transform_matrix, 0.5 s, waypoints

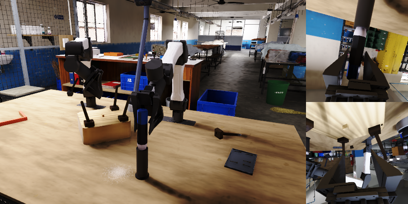R 331 -17 938, -34 69 -64, -87 -49 -7, 75. L 577 335 929, 90 7 -44, -8 100 0, 47. Camera 1135 604 1220, -88 -37 -30, -39 92 2
right matrix: 0.358 -0.871 -0.338 0.331 -0.534 -0.488 0.691 -0.017 -0.766 -0.067 -0.639 0.938; gripper: 0.075
left matrix: -0.436 -0.075 0.897 0.577 -0.036 0.997 0.066 0.335 -0.899 -0.003 -0.438 0.929; gripper: 0.047

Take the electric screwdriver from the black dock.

right matrix: 0.358 -0.871 -0.336 0.331 -0.536 -0.486 0.691 -0.017 -0.765 -0.067 -0.641 0.939
left matrix: -0.435 -0.075 0.897 0.581 -0.036 0.997 0.066 0.335 -0.900 -0.003 -0.436 0.929; gripper: 0.040
